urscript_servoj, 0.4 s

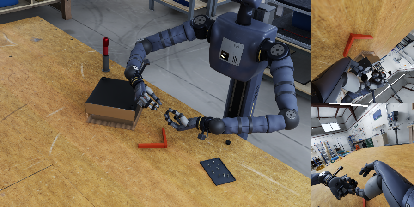R joints 58 43 -63 86 128 -36 -2, 594 -60 175, -23 84 -48, 90 37 21, 39, tips 15 20 124, 24 74 125, 6 74 125, -10 41 66, -21 39 60. L joints 52 40 -70 91 141 -27 95, 578 -1 150, 23 -86 45, -13 43 89, 16, tips 14 -30 125, 24 -61 125, 6 -61 125, -10 -43 56, -22 -42 51. Torso joints 615. Base. Camera 1741 876 1152, -64 -53 -55, -67 74 6
servoj([1.0161, 0.7575, -1.0960, 1.4965, 2.2292, -0.6199, -0.0428]) # right
rq_move(151) # right
set_thumb([0.015, 0.020, 0.124]) # right
set_index([0.024, 0.074, 0.125]) # right
set_middle([0.006, 0.074, 0.125]) # right
set_ring([-0.010, 0.041, 0.066]) # right
set_little([-0.021, 0.039, 0.060]) # right
servoj([0.9052, 0.6948, -1.2277, 1.5802, 2.4630, -0.4780, 1.6657]) # left
rq_move(212) # left
set_thumb([0.014, -0.030, 0.125]) # left
set_index([0.024, -0.061, 0.125]) # left
set_middle([0.006, -0.061, 0.125]) # left
set_ring([-0.010, -0.043, 0.056]) # left
set_little([-0.022, -0.042, 0.051]) # left
set_torso([0.615])
set_base([0.000, 0.000, 0.0000])

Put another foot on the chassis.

servoj([1.0190, 0.7571, -1.0985, 1.4979, 2.2257, -0.6169, -0.0367]) # right
rq_move(150) # right
set_thumb([0.015, 0.019, 0.124]) # right
set_index([0.024, 0.073, 0.125]) # right
set_middle([0.006, 0.073, 0.125]) # right
set_ring([-0.010, 0.041, 0.065]) # right
set_little([-0.021, 0.039, 0.059]) # right
servoj([0.8844, 0.6699, -1.2056, 1.5673, 2.4687, -0.4708, 1.6421]) # left
rq_move(250) # left
set_thumb([0.015, -0.041, 0.122]) # left
set_index([0.023, -0.057, 0.124]) # left
set_middle([0.006, -0.056, 0.123]) # left
set_ring([-0.011, -0.042, 0.056]) # left
set_little([-0.021, -0.042, 0.050]) # left
set_base([0.000, 0.000, -0.0001])
